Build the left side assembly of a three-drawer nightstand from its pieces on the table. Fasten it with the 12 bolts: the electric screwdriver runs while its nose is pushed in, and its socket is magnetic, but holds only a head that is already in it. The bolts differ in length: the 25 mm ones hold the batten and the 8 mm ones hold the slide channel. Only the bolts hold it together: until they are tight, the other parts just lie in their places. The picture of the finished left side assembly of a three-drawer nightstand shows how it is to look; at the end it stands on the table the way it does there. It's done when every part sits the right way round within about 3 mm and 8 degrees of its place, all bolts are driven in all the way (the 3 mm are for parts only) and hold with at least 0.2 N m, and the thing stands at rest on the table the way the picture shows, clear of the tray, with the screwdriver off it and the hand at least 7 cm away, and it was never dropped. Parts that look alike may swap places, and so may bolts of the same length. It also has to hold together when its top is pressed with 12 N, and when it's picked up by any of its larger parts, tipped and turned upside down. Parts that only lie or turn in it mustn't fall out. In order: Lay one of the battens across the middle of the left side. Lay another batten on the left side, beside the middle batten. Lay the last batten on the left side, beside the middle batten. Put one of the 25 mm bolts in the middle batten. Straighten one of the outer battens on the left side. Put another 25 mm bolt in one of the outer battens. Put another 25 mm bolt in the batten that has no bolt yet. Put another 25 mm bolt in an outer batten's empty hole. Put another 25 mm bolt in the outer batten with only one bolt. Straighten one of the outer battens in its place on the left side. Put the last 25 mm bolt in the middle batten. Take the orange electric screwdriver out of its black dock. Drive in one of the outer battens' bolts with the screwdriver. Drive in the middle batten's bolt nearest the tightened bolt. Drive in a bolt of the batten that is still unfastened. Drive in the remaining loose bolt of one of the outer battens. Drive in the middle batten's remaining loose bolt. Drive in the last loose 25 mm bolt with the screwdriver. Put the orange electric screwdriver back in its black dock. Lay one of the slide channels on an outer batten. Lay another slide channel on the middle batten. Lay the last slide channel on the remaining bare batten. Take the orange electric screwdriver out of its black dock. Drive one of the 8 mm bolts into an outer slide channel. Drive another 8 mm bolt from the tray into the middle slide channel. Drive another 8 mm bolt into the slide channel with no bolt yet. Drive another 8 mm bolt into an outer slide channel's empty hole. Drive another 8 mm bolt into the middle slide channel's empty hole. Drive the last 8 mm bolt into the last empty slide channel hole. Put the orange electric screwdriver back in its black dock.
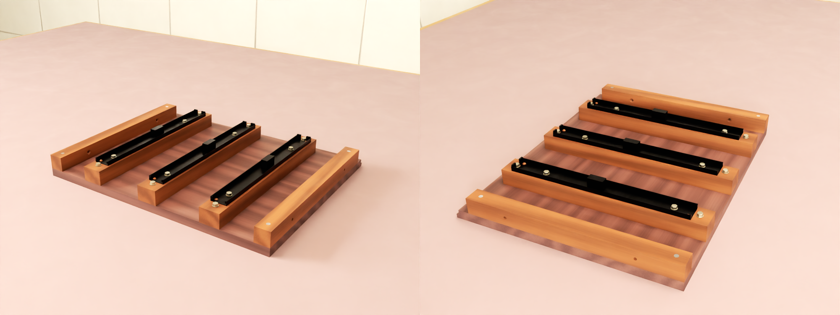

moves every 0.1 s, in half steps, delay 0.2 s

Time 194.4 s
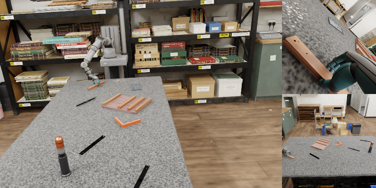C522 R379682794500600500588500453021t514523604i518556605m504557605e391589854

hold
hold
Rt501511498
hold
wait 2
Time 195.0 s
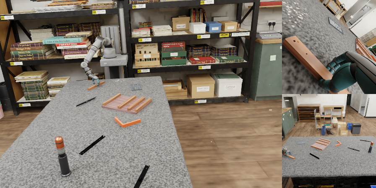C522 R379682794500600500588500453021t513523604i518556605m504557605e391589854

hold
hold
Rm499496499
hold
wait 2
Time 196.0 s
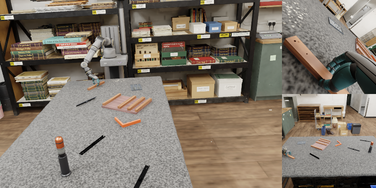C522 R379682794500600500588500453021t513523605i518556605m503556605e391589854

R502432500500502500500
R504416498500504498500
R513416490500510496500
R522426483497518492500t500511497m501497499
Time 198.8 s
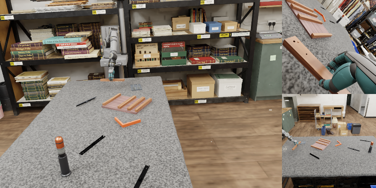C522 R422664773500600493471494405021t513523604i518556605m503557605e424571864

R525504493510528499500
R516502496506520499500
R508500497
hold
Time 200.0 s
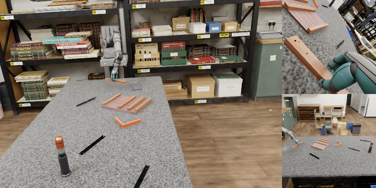C522 R428665772500600501450501414021t514523604i518556605m503556605e429579862

hold
B500503500
B499510500
B498520500
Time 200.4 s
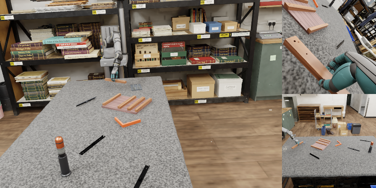C522 R428665772500600501450501414021t513523605i518556605m503556605e429578862

B497531500
B496540501
B495548501
B494555501
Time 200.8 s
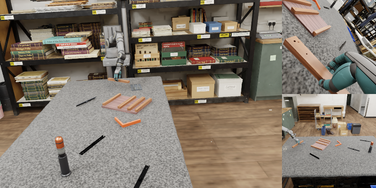C522 R438665773500600501450501414021t513523605i518556605m503556605e436578863

B493561501
B493565501
B493569501
B493571501
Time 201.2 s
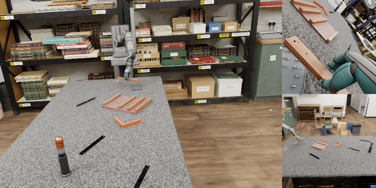C522 R462665775500600501450501413021t513523605i518556605m503556605e459578865

B492572501
B492571501
B493569501
B494565501
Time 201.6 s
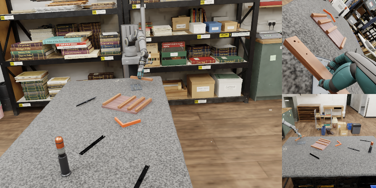C522 R492665779500600501450501413021t513523605i518556605m503556605e488578868

Ri500493498 B494559500
B494553500
B495545501
B496537501
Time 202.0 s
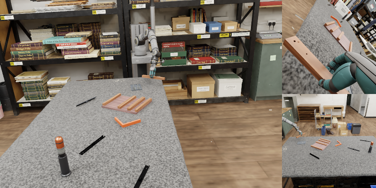C522 R519665781500600501450501413021t513523605i518556605m503556605e515578871

B497528500
B498518500
B500508500
B500504497
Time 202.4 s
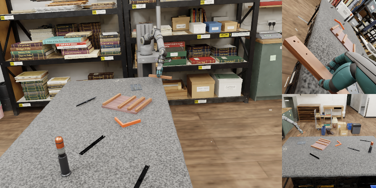C522 R533665783500600501450501413021t513523605i518556605m503556605e532578873

B500507492
B500513486
B501520479
B501526472
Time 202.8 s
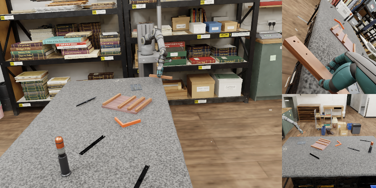C522 R533665783500600501449501414021t513523605i518556605m503556605e534578873

B502531466
Ri500494499 B502536460
B503542454
B503547448
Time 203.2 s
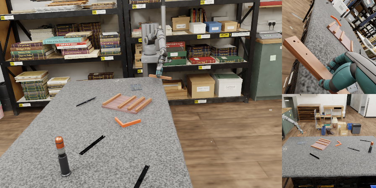C522 R531665781500600501442501419021t513523605i518556605m503556605e539578871

B504552443
B504556439
B505560434
B505564430
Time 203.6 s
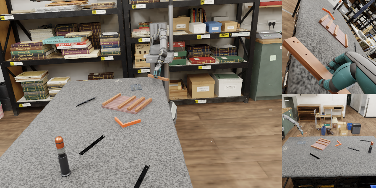C522 R526665777500600501430501428021t513523605i518556605m503556605e547578865

B506567427
B506570424
B506572421
B507574418
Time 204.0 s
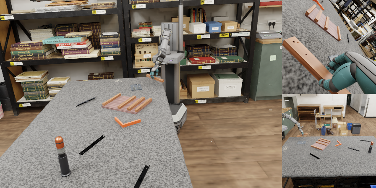C522 R519665774500600501417501444021t513523605i518556605m503556605e557578856

B507575417
B508576416
B508577415
Rt500510497 B508577415
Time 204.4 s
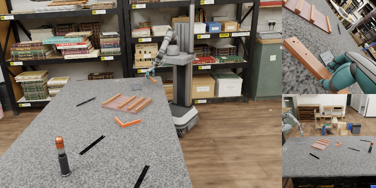C522 R509665772500600501406501465021t513523605i518556605m503556605e566578843

B507577416
B507576417
B507574418
B507572420
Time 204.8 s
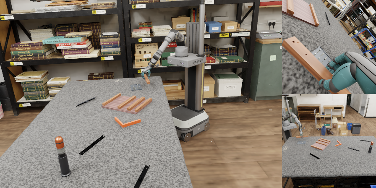C522 R499665772501600501401501489020t513523604i518556605m503556605e572578827

B506570423
B505567426
B505564430
B505561434
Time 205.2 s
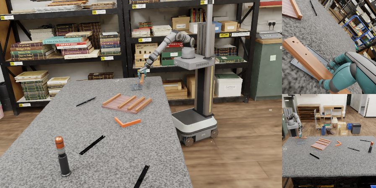C522 R490665775501600500401501512020t513523604i518556605m503556605e573578812

Ri500493498 B505557438
Rt501510498 B504552443
B503547448
Ri499494498 B502542453
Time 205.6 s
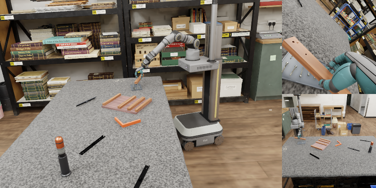C522 R484665778501600500405501531020t513523604i518556605m503556605e572578799

B502537459
B502532465
B502527471
B501521477
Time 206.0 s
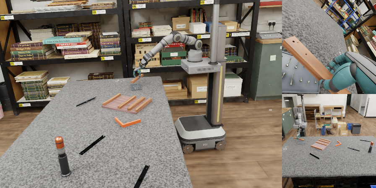C522 R479665781501600500410501543020t513523605i518556605m503556605e570578790

B500514484
B500508491
B501504497
B503507500
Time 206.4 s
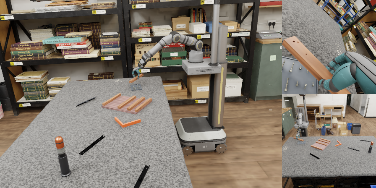C522 R478665783501600500412501548020t513523605i518556605m503556605e568578785

B505515500
B509525500
B513534500
B516543500
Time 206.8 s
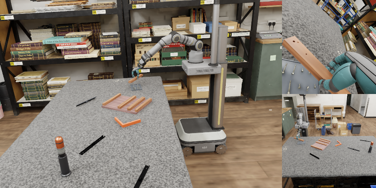C522 R476665780501600500413501548020t513523605i518556605m503556605e567578782

B518550500
B520556500
B522561500
B524565499
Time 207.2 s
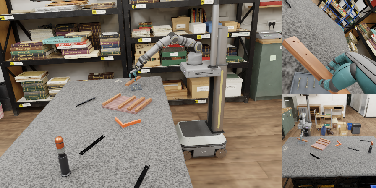C522 R470665761501600500412501548020t513523605i518556605m503556605e561578765

B525567499
B525567499
B524566500
B523565500
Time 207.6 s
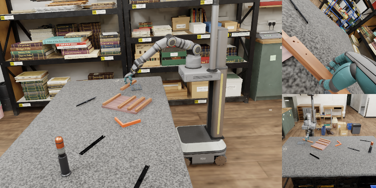C522 R460665734501600500413501549020t513523605i518556605m503556605e552578738

B522561500
Rt502510497 B521556499
B519550499
B516543500
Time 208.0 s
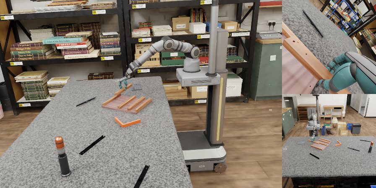C522 R451665707501600500413501549020t513523605i518556605m503556605e542578711

Rt501510498 B513535500
Rt500510498 B509526500
B506516500
B502507500
